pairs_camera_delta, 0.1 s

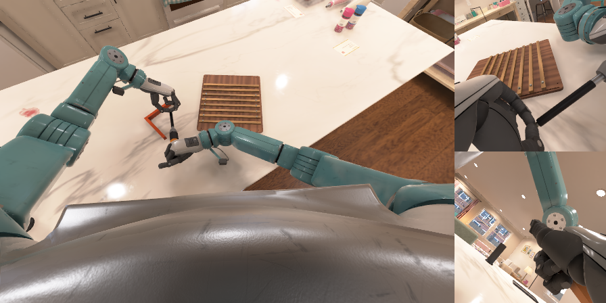R -205 36 513, -74 51 43, -57 -14 -81, 0, tips 55 100 78, 22 40 58, 5 35 60. L -223 -157 605, 10 67 74, -95 28 -13, 0, tips 18 -39 106, 19 -52 107, 7 -45 63. Base. Head -4 68. Camera 549, 0 -38 -93

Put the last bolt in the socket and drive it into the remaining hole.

R: position x=+0 y=-1 z=+0 rotation rx=+0.1 ry=+0.1 rz=-0.2 thumb thumb_x=+0 thumb_y=+0 thumb_z=+0 index index_x=+0 index_y=+3 index_z=-1 middle middle_x=+0 middle_y=+3 middle_z=-5 | L: position x=-1 y=+0 z=-2 rotation rx=+1.0 ry=+1.7 rz=-1.2 thumb thumb_x=+1 thumb_y=-4 thumb_z=-2 index index_x=+1 index_y=+5 index_z=-3 middle middle_x=+0 middle_y=+0 middle_z=+0 | base forward=+0 left=+0 turn_left=+0.0
